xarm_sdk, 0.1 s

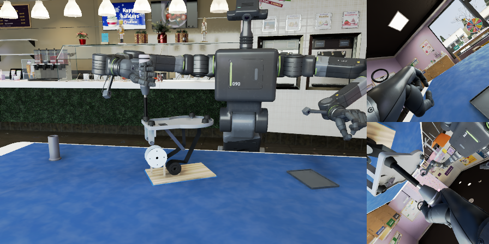R 590 -306 336, 75 65 -9, -66 75 -12, 0, tips 36 63 103, 20 35 71, 5 34 71, -9 30 66, -21 29 65. L 487 338 142, 70 11 -71, -70 -10 -71, 3, tips 18 -34 107, 19 -60 108, 6 -44 74, -10 -40 66, -22 -39 60. Base. Camera 1491 -43 381, -97 -17 -20, -18 98 -1
right.set_servo_cartesian([589.9, -306.4, 336.1, -126.3, 81.4, -85.3])
right.set_gripper_position(0)
right.move_thumb(35.6, 63.3, 102.7)
right.move_index(19.6, 35.4, 70.6)
right.move_middle(5.2, 34.2, 70.9)
right.move_ring(-9.0, 30.0, 66.0)
right.move_little(-21.2, 28.7, 65.0)
left.set_servo_cartesian([487.3, 338.1, 142.4, -134.9, 0.4, -81.4])
left.set_gripper_position(23)
left.move_thumb(17.8, -34.3, 106.7)
left.move_index(18.6, -60.2, 108.1)
left.move_middle(6.1, -43.7, 73.9)
left.move_ring(-10.0, -40.3, 65.8)
left.move_little(-21.6, -39.1, 59.9)
base.move(0.0, 0.0, 0.0)

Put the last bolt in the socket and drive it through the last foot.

right.set_servo_cartesian([590.1, -306.3, 331.5, -123.2, 82.0, -82.2])
right.move_thumb(34.3, 65.4, 101.7)
right.move_index(20.8, 46.3, 56.5)
right.move_middle(5.0, 43.5, 57.3)
right.move_ring(-10.6, 43.1, 54.0)
right.move_little(-21.5, 40.7, 45.1)
left.set_servo_cartesian([487.8, 337.9, 142.2, -135.0, 0.4, -81.4])
left.set_gripper_position(24)
left.move_thumb(17.8, -34.1, 106.6)
left.move_index(18.6, -59.9, 108.0)
left.move_middle(6.0, -43.8, 74.1)
left.move_ring(-10.0, -40.2, 65.7)
left.move_little(-21.5, -39.2, 60.0)
base.move(0.1, -0.2, 0.0)
